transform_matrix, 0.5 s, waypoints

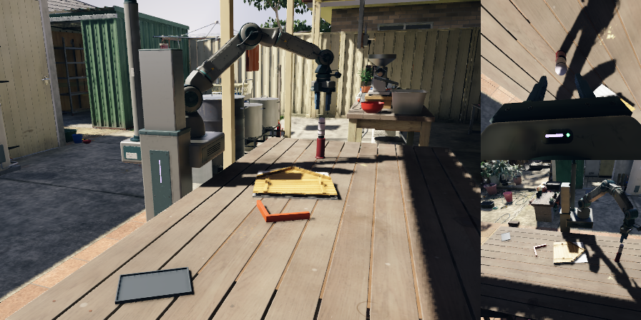R 373 -540 243, 1 -1 -100, -64 -77 0, 56. Base. Camera -1405 -669 451, 93 28 -25, 28 -96 -1
matrix: 0.767 -0.642 0.011 0.373 -0.642 -0.767 -0.007 -0.540 0.013 -0.002 -1.000 0.243; gripper: 0.056
base: 0.000 0.000 0.000

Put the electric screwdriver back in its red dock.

matrix: 0.766 -0.642 0.007 0.373 -0.642 -0.766 -0.007 -0.540 0.010 0.001 -1.000 0.245
base: 0.000 0.000 -0.001
